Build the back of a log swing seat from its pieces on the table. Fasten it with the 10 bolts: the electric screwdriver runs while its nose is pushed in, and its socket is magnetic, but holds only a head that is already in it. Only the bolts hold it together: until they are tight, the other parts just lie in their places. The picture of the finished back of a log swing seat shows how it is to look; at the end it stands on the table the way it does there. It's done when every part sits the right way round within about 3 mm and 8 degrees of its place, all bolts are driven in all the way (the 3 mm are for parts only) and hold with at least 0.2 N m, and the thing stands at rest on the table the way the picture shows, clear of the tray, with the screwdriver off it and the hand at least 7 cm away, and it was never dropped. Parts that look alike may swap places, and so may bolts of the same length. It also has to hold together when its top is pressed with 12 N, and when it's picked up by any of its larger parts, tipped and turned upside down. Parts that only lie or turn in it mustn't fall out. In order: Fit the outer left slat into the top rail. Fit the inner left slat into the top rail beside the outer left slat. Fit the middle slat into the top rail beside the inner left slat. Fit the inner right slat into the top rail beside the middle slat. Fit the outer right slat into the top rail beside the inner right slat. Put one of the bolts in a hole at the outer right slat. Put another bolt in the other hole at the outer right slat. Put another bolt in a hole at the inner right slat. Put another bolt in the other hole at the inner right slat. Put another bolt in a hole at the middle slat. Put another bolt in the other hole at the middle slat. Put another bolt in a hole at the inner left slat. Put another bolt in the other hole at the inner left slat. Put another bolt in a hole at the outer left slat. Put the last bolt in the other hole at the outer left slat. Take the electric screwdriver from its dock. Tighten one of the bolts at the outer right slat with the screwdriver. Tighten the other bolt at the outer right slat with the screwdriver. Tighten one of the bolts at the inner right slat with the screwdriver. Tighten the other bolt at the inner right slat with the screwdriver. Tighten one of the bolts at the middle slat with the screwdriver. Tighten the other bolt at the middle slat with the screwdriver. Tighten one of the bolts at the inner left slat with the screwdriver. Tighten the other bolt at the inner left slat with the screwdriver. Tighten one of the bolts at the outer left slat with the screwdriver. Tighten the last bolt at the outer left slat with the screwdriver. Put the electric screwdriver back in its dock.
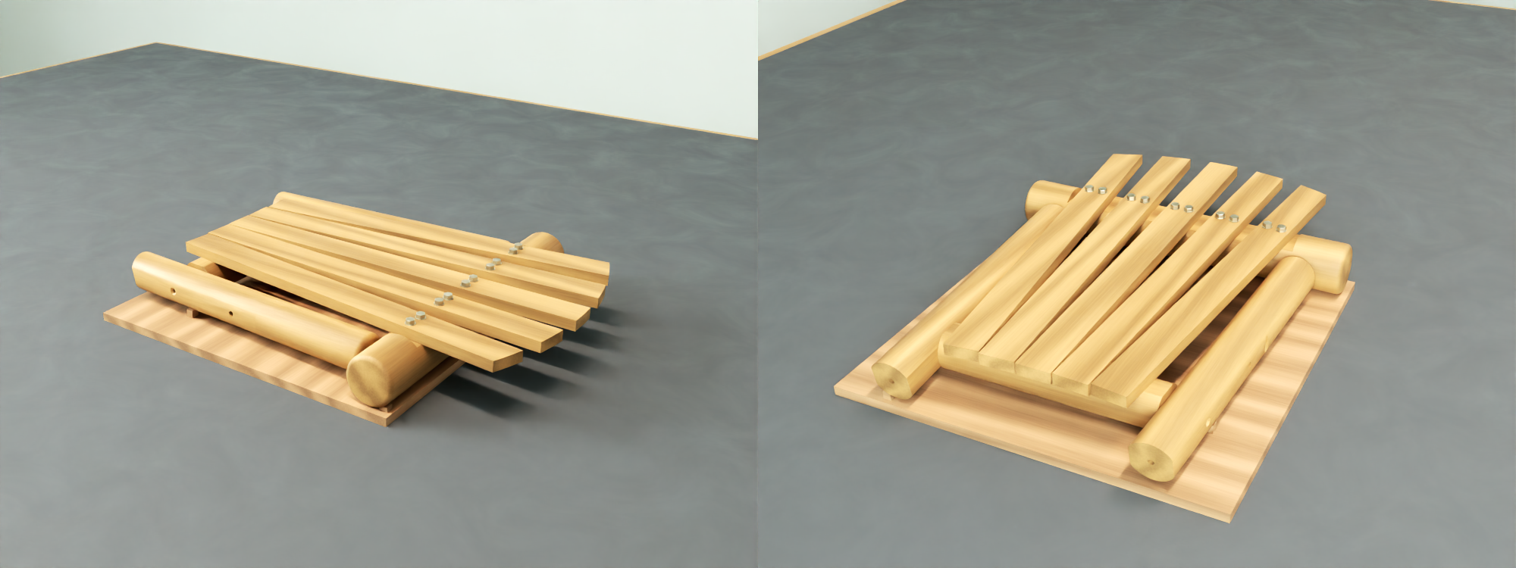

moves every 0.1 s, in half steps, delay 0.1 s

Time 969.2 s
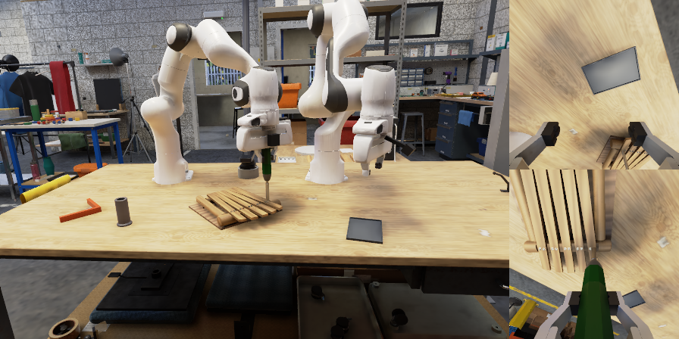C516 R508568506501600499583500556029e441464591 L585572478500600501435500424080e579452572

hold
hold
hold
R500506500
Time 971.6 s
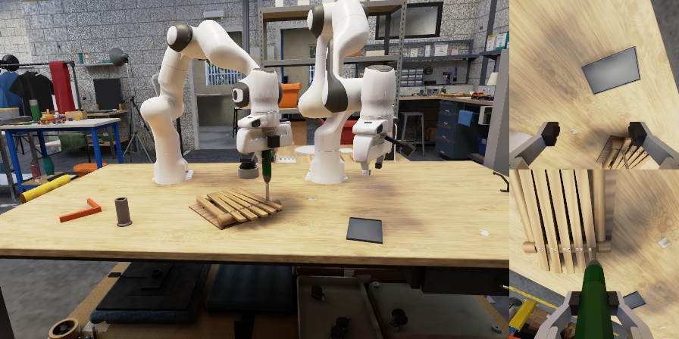C516 R508569506500600499583500556029e442465590 L585572478500600501435500424080e579452572

R500510500
hold
hold
hold
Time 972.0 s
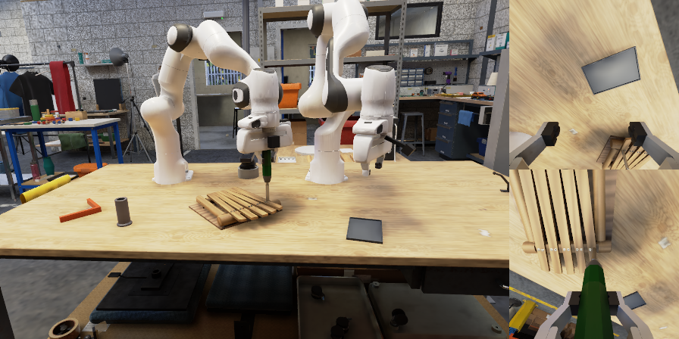C516 R508569506500600499583500556029e442465590 L585572478500600501435500424080e579452572

hold
hold
R497510501
hold
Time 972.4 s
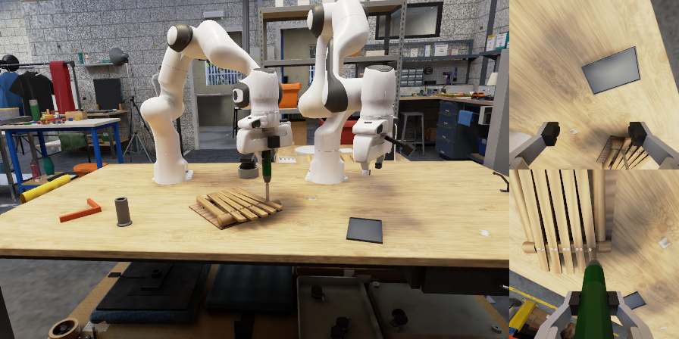C516 R508569506500600499583500556029e442465590 L585572478500600501435500424080e579452572

hold
R502510501500500500500
hold
R499510502
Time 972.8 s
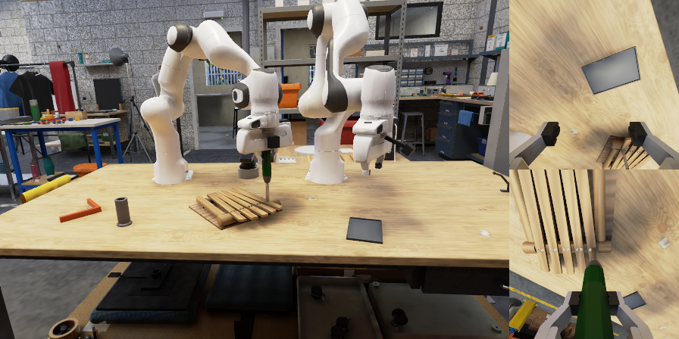C516 R508570506500600499583500556029e442465590 L585572478500600501435500424080e579452572

hold
hold
R500510500
hold
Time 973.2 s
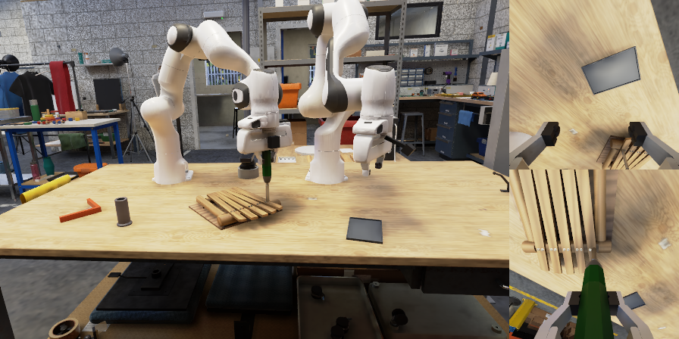C516 R508570506501600499582500557029e442465590 L585572478500600501435500424080e579452572

hold
hold
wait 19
R499506502
R500500500
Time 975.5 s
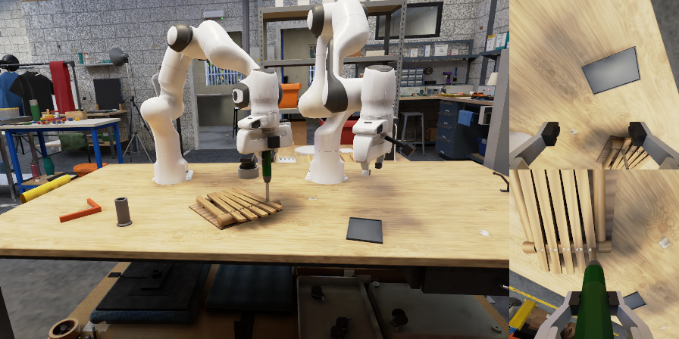C516 R508570506500600499583500556029e442465590 L585572478500600501435500424080e579452572

R498494499
R498494499
R498494499
hold
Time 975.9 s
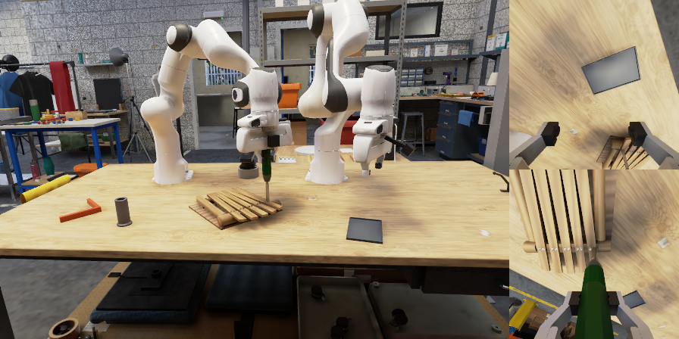C516 R508569506501600499582500557029e441464590 L585572478500600501435500424080e579452572

R501492498500496500500
R501492498500484500500
R500494500500480500500
hold
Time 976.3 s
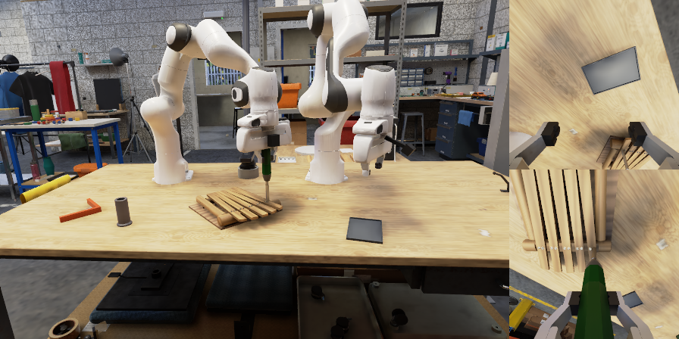C516 R508568506501600499579500561029e441464590 L585572478500600501435500424080e579452572

hold
hold
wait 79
R498496499
R496492499
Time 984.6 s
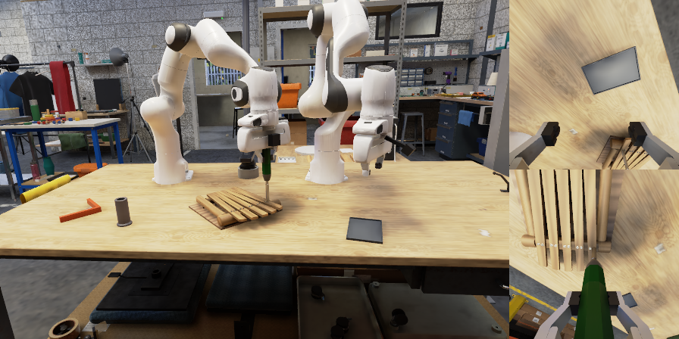C516 R508568506501600499577500564029e441464590 L585572478500600501435500424080e579452572

R485484499500502500500
R471480499500506500500
R454474493500510500500
R440470491500514500500
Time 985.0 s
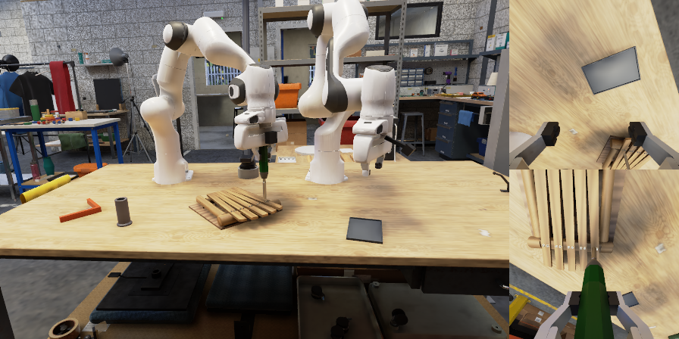C516 R505565506501600499578500563029e438462591 L585572478500600501435500424080e579452572

R423470490500518500500
R411474490502520501500
R401478489502520501500
R398480490502520501500
